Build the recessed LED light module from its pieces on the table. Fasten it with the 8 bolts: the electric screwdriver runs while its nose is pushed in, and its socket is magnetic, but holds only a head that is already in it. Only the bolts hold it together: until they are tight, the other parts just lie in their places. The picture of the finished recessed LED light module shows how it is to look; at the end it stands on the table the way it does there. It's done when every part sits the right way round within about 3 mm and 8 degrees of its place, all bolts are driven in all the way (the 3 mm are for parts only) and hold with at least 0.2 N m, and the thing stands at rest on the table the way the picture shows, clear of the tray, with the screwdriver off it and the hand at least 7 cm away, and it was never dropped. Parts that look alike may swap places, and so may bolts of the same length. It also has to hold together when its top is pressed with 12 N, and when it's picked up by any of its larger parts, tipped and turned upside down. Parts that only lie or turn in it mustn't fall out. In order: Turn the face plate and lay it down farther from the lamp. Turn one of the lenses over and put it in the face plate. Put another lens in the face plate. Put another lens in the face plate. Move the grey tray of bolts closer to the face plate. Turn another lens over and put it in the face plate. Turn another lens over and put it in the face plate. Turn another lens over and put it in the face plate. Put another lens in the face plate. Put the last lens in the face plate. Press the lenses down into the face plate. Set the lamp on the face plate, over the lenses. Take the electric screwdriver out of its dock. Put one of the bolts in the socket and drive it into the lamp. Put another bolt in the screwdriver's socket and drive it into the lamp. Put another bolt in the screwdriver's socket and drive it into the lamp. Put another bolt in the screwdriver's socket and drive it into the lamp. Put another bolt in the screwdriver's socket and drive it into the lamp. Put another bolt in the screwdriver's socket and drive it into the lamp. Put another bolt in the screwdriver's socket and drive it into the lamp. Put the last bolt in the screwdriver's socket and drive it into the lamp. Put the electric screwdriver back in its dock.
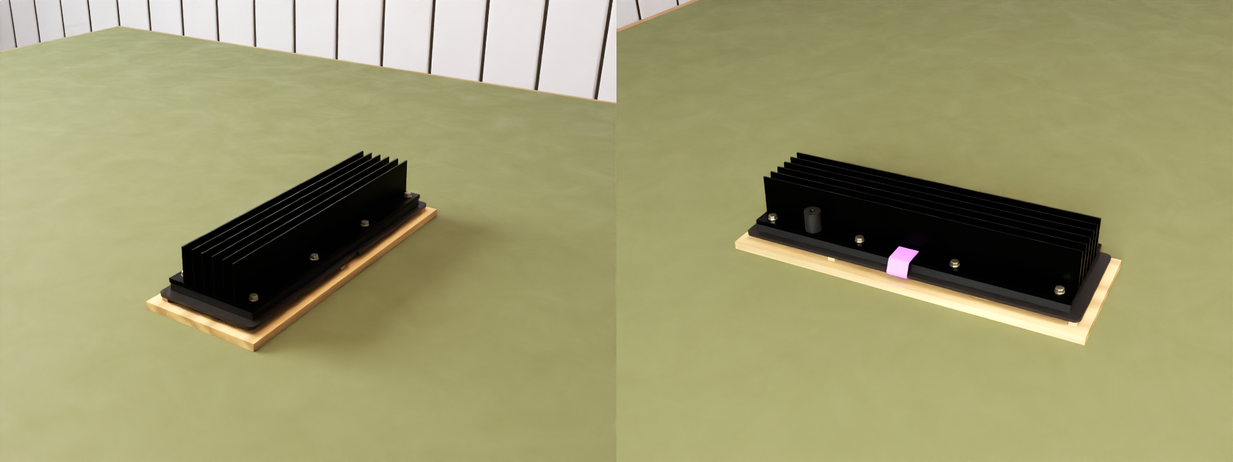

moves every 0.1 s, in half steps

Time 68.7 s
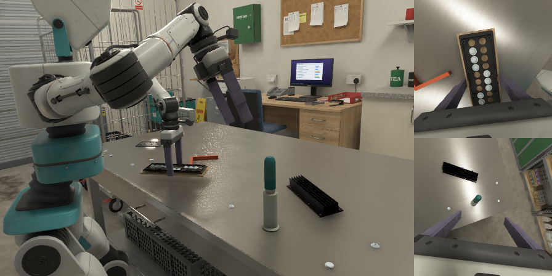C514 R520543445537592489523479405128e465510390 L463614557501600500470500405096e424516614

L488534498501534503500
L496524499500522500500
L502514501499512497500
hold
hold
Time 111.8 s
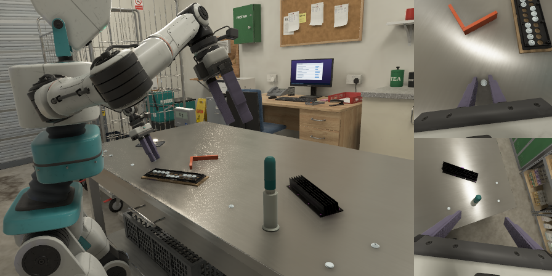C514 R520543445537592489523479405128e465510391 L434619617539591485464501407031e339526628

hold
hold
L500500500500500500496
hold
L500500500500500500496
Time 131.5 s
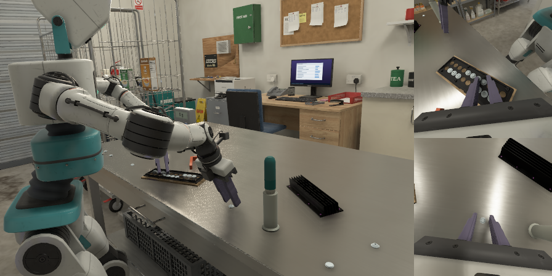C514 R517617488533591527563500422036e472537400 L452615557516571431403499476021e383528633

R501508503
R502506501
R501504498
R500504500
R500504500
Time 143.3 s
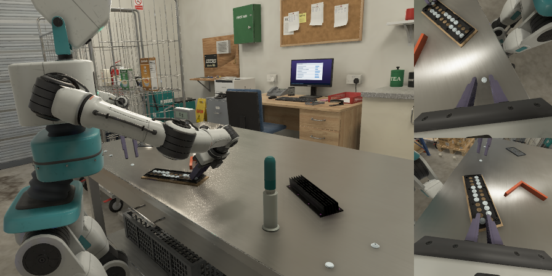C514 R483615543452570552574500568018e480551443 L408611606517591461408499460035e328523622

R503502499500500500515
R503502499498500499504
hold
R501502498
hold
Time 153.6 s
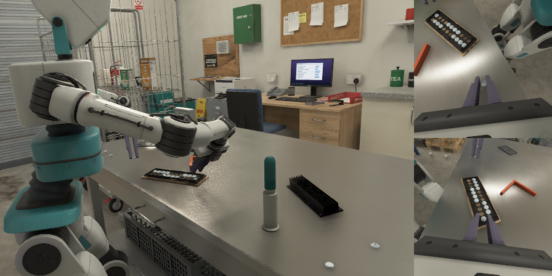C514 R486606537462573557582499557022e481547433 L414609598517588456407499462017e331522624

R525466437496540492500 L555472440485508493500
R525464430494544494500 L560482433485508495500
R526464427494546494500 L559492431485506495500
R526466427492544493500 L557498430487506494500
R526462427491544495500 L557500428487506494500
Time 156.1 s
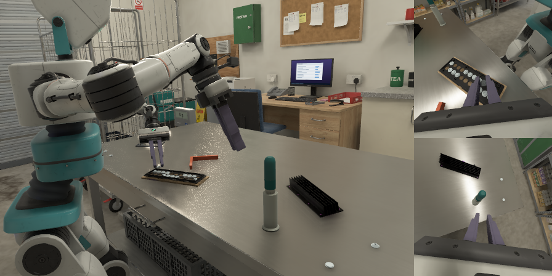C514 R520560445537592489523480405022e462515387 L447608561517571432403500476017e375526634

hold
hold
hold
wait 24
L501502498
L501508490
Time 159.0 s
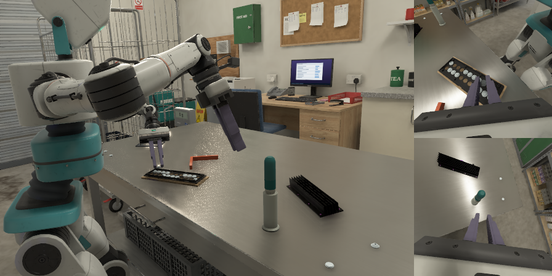C514 R520560445536592489522480405022e463515387 L447609560517571432403500476017e375526634

L502516486
L504518487
L503518491
L499516496
L499512502
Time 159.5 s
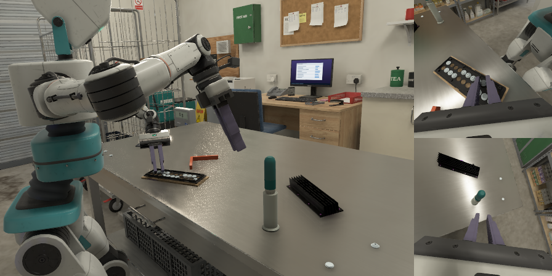C514 R520560445536592489522480405022e463515387 L447613558516571432403500476017e378528634

L501506503
L501504503
L499504504
L497504503
L499504504
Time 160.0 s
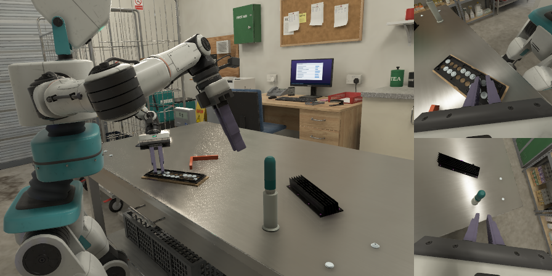C514 R520560445536592489522480405022e463515387 L447615559516571431403500476017e378528634

hold
hold
L499502502500500500514
L499502502500500500504
hold
L500500500500500500496
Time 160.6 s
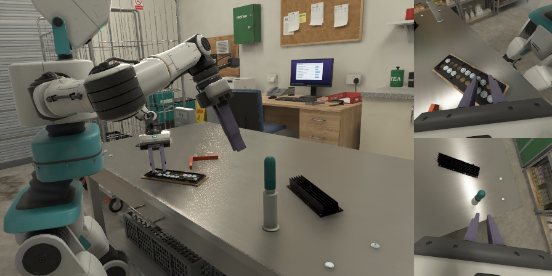C514 R520560445536592489522480405022e463515387 L447615559517571431403500476031e378528634

hold
hold
L500500500500500500496
hold
L500500500500500500496
hold
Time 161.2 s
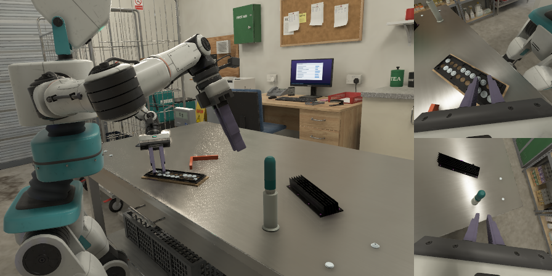C514 R520560445536592489522480405022e463515387 L447615559517571431403500476023e378528634

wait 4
L500500500500500500503
hold
hold
L500500500500500500495
hold
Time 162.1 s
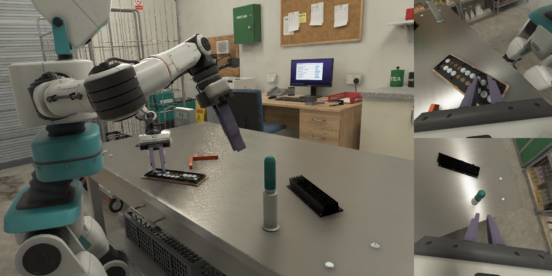C514 R520560445536592489522480405022e463515387 L447615559517571431403500476026e378528634

hold
L500500500500500500505
hold
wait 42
L500492500
L500482500
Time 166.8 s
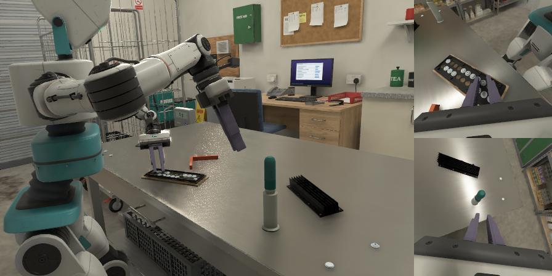C514 R520560445536592489522480405022e463515387 L447614559517571431403500476021e378528634

L498474506
L494470517504496501500
L489474539508490503500
L483482564509484503500
L477488581511480504500
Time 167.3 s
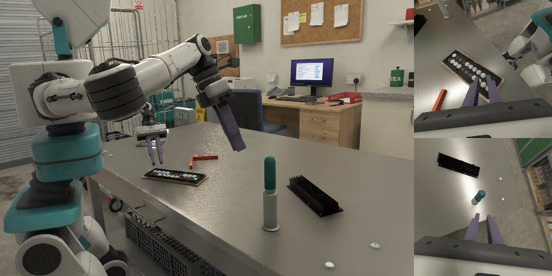C514 R520561445536592489522480405022e463515387 L445608568521574436405500469021e368524635

L475492589513478504500
L474494591515478507500
L474496592515480507500
L473498594513480506500
L474498592512480508500
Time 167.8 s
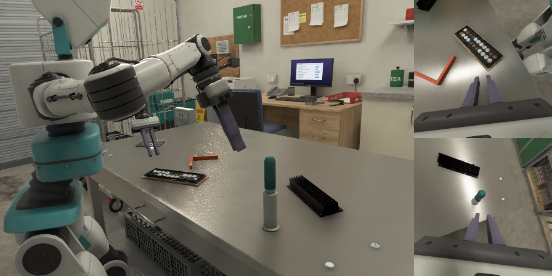C514 R520560445536592489522480405022e463515387 L437606593528583452413500450021e348523631

L474498592512480508500
L475498595512480508540e466506487
L475500595511480510540
L476502593510480509540
L476502591510482509540
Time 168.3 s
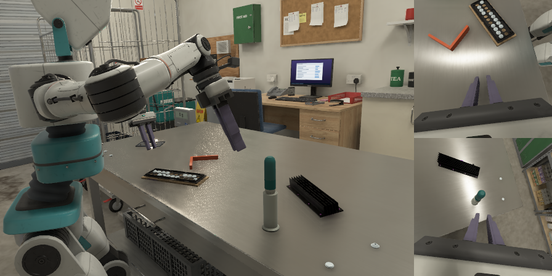C514 R520560445536592489522480405022e463515387 L429606622529590467426499433024e340523628

L474502592511482510540
L473500594511480510540
L474500592511480510540
L474502592510480509540
L472502592509480511522
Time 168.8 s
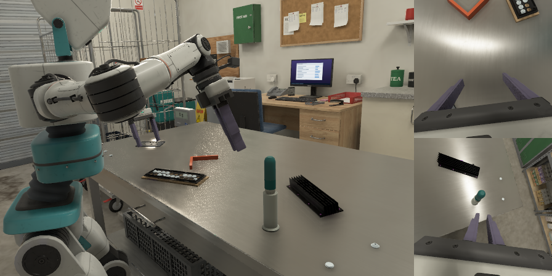C514 R520560445536592489522480405022e463515387 L422606648525595481440500420118e340522628

L474500591509480511500
L475500589508480513500
L474500591508480513500
L472500592508480513500
L472500592508480513500
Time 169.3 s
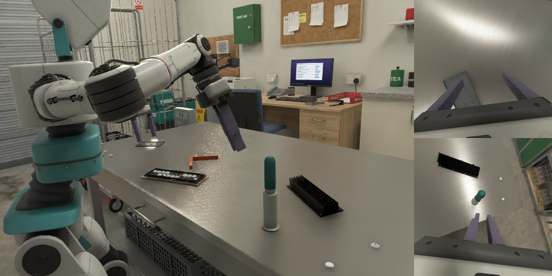C514 R520560445536592489522480405022e463515387 L414606673516598491457499410118e347522631

L474502592508480513500e548496514
L474508591508480513500
L478514585506478515500e573498514
L482522568506478515500
L491526547506482513500
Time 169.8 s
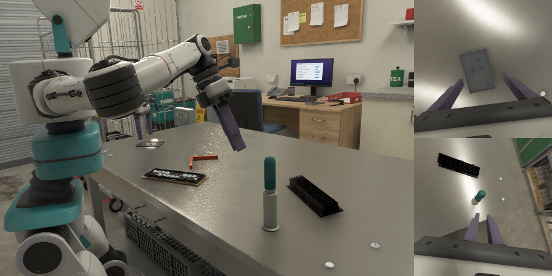C514 R520561445536592489522480405022e463514387 L408609695504600498476499403118e365523634

L491530527505486510500
L499522510504492506500
L499512502503496503500
L500504500
hold
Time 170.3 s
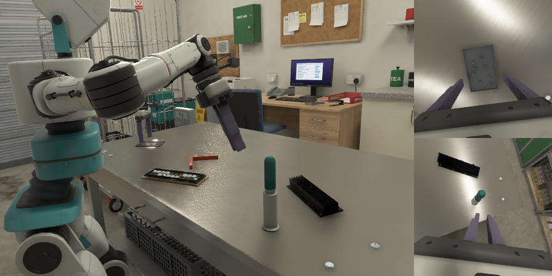C514 R520560445536592489522480405022e463514387 L408613697500600500482500402118e371525635

hold
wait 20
L500502500
L502504501
L504504501
L506506500
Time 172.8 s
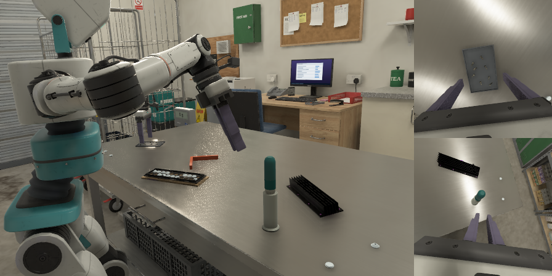C514 R520560445536592489522480405022e463514387 L408614697500600500481500402118e372526634

L509506499
L509506499
L508506501
L506508500
L506510500
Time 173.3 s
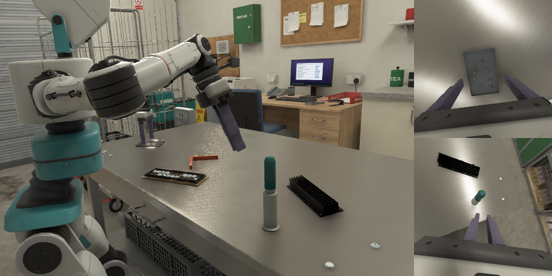C514 R520560445536592489522480405022e463514387 L410615697500600500481500402118e374527634

L508508501
L509506499
L507506498
L507506498
L506506500
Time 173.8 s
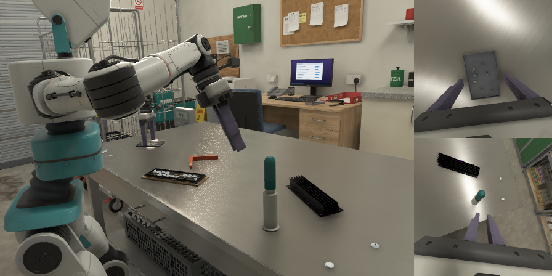C514 R520560445536592489522480405022e463514387 L412618697500600500481500402118e377528634

L506508500
L504508499
L502508501
L502506501
L502504501
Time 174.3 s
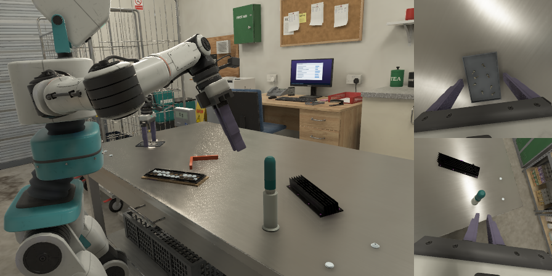C514 R520560445536592489522480405022e463514387 L413620696500600500482500402118e379529634

hold
L500504500
hold
L500504500
hold
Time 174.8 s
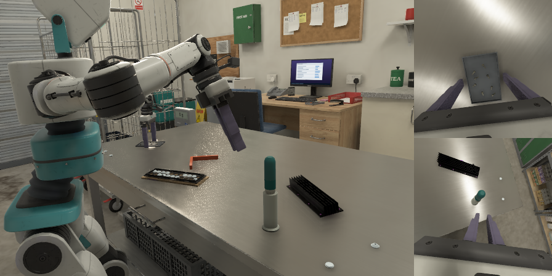C514 R520560445536592489522480405022e463514387 L413620697500600500481500402118e379530634

L500504500
L500506500
L500508500
L500502500
hold
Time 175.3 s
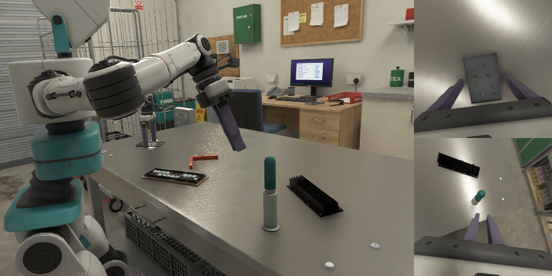C514 R520561445536592489522480405022e463514387 L414620697500600500481500402117e380530633

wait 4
L500502500500500500460
L500502500500500500460
L500502500499500502460
hold
L499502497500500500460
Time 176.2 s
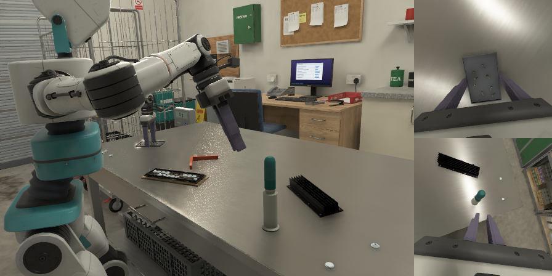C514 R520560445536592489522480405022e463514387 L414620697500600500482500402096e380530633

L499502497498500499460
L499502497498500499490
L501502498500500500490
L501502498500500500490
hold
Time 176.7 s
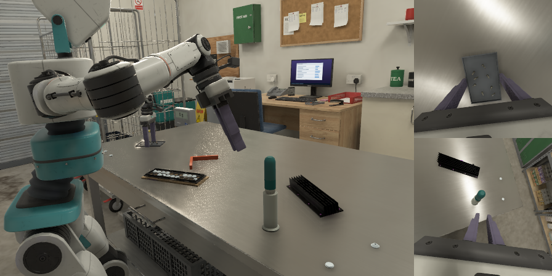C514 R520560445536592489522480405022e463514387 L414620697500600500481500402096e379530634

hold
hold
hold
hold
hold
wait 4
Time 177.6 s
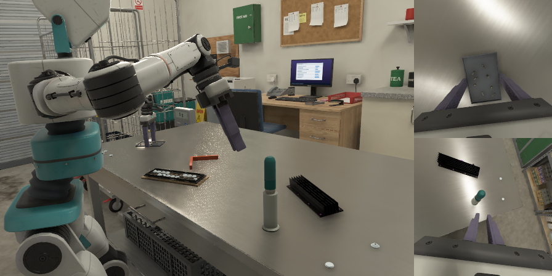C514 R520560445536592489522480405022e463514387 L413620697500600500481500402096e379530634

hold
L500502500500500500500
hold
hold
hold
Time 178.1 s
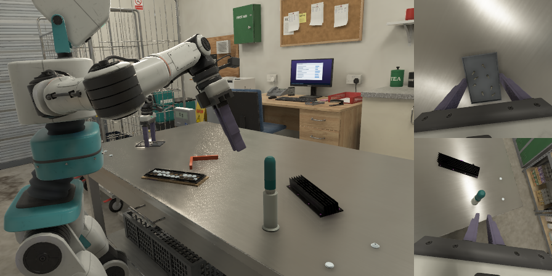C514 R520560445536592489522480405022e463514387 L413620697500600500481500402096e379530634

hold
hold
hold
hold
hold
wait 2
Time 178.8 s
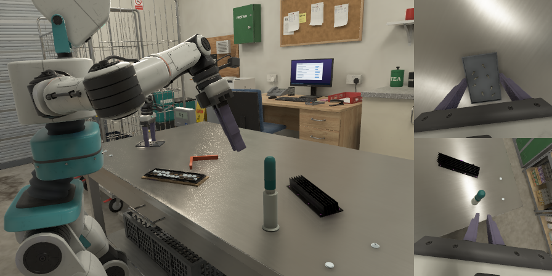C514 R520560445536592489522480405022e463514387 L413620696500600500481500402096e379530634

hold
hold
hold
hold
hold
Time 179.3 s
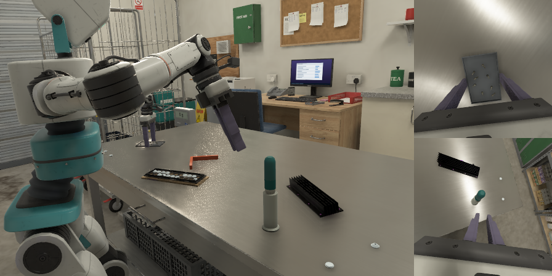C514 R520560445536592489522480405022e463514387 L413620696500600500481500402096e379530634

hold
hold
hold
hold
hold
hold
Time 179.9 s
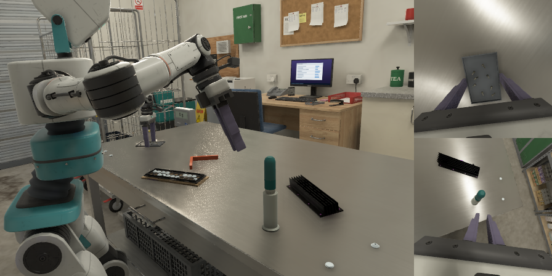C514 R520560445536592489522480405022e463514387 L413620696500600500481500402096e379530634

hold
hold
hold
hold
hold
hold
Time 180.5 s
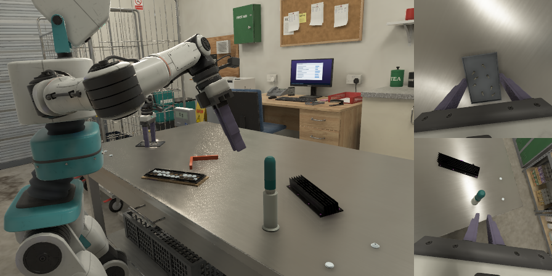C514 R520560445536592489522480405022e463514387 L414620696500600500481500402096e379530634

hold
hold
hold
hold
hold
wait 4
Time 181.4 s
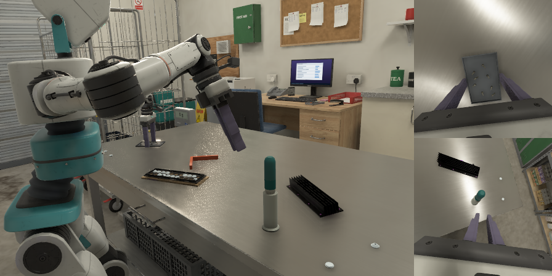C514 R520560445536592489522480405022e463514387 L414620696500600500481500402096e379530634

hold
hold
hold
hold
hold
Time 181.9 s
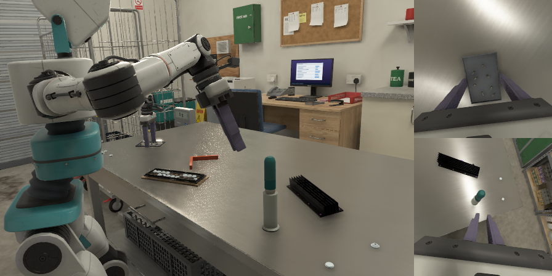C514 R520560445536592489522480405022e463514387 L414620696500600500481500402096e379530634

hold
hold
hold
hold
hold
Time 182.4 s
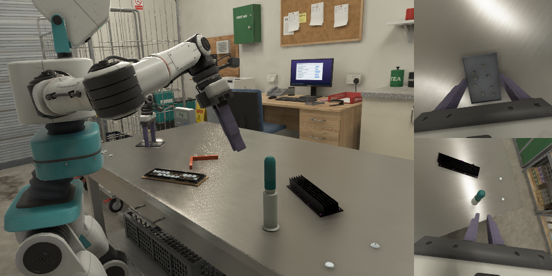C514 R520560445536592489522480405022e463514387 L414620696500600500481500402096e379530634

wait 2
L499500504
L499494504
L497488503
L498476499
L498464493500500500500
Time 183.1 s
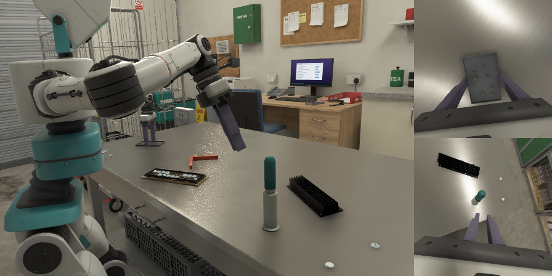C514 R520560445536592488522479405022e463514387 L413619696499600499481499402096e378529634

L497454484501502498500
L493456477501506498500
L492460460500508500500
L492466441500510500500
L490472429500512500500
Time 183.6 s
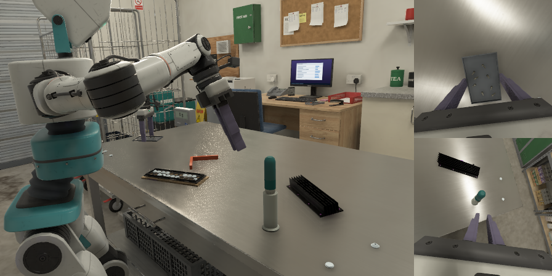C514 R520560445536592489522479405022e463514387 L412610687499600501475501403096e362522634

L486478426498512499500
L487484424496510499500
L488488422498510499500
L488492422498510499500
L487494424498510499500
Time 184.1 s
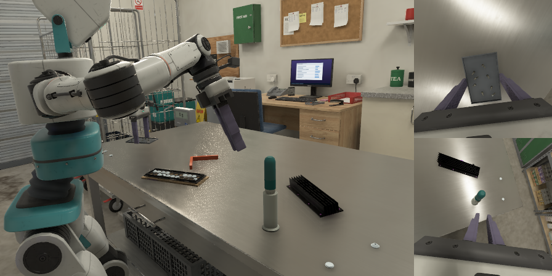C514 R520560445536592489522480405022e463514387 L408607666500600501465501406096e345520630

L486496426498510499500
L487496424498512499500
L485496424498512499500e465502484
L485494425500510500500
L483496425499510502500
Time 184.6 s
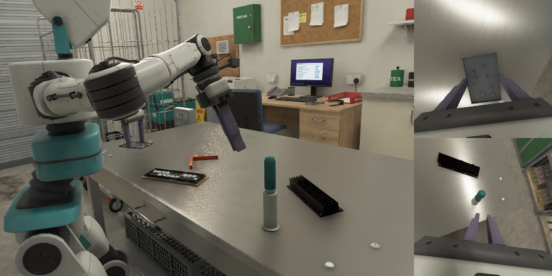C514 R520561445536592489522479405022e463514387 L404608645500600501455501411096e334520625

L485500425497512501500
L488510427498512499500
L491518432498512499500
L494530448497514501500e502504501
Re500496500 L495536469499512502500
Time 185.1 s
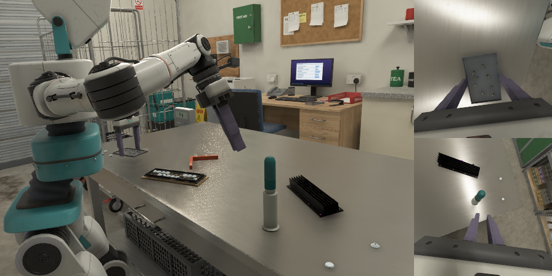C514 R520561445536592489522480405022e463515387 L401613627500600500445500417096e331519623

L498528487500508500500e511504506
Re498494499 L501516496501506498500
L498506499
L500496500
hold
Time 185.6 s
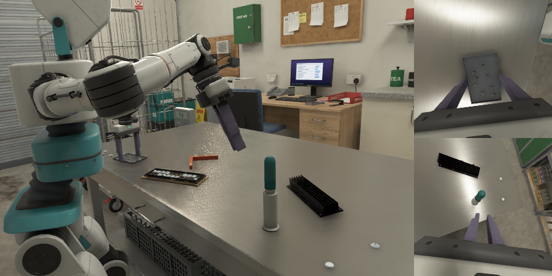C514 R520560445536592489522480405022e463514387 L401619625500600501441501419096e333519624

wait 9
L501496498
L501498498
L500500500
L500500500
L501500498
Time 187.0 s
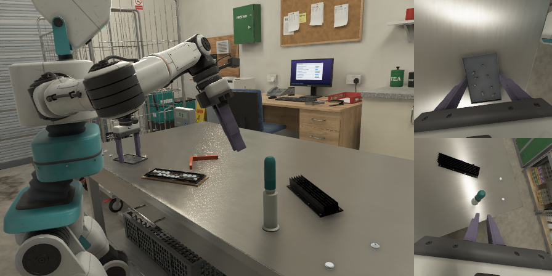C514 R520560445536592489522480405022e463514387 L401620625500600500441500419096e333519625

L503498499
L500498500
L500498500
L498498499
hold
L500494500500500500500
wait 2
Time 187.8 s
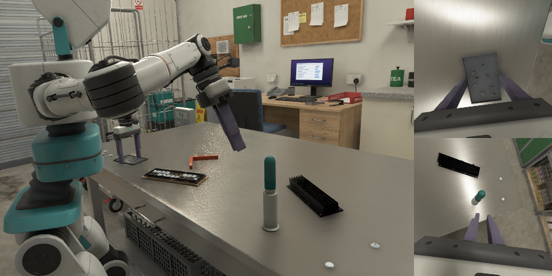C514 R520560445536592489522480405022e463514387 L401620625500600500441500419096e334519625

hold
hold
hold
L501500498500500500520
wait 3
L498500499
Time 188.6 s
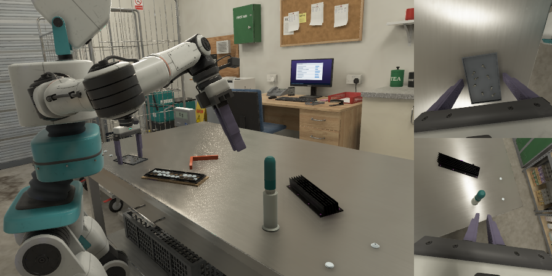C514 R520561445536592489522480405022e463514387 L401620625500600500441500419116e334519625

hold
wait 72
L500496500
L500486500
L504474499500498500500
L513460498501492498500
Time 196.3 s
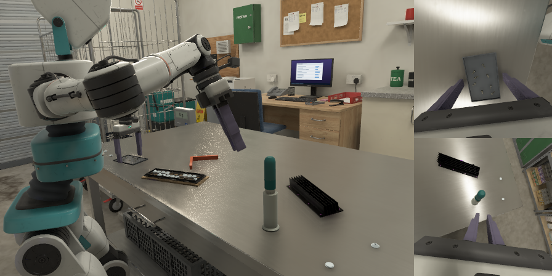C514 R520560445536592489522480405022e463514387 L401617625500600500441500419116e333519625

L528452497500484494500
L550452495499472489500
L564452496500466487500
L570446498502466488500
L570440498502468488500
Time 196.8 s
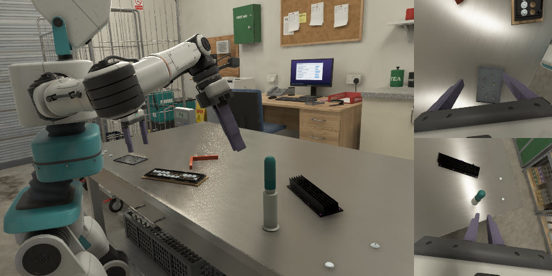C514 R520560445536592489522480405022e463514387 L415603624509600502464506407116e336520626

L566438497504468489500
L566438497504468487500
L567438495504468487500
L568436493506470489500
L569436495507470492500
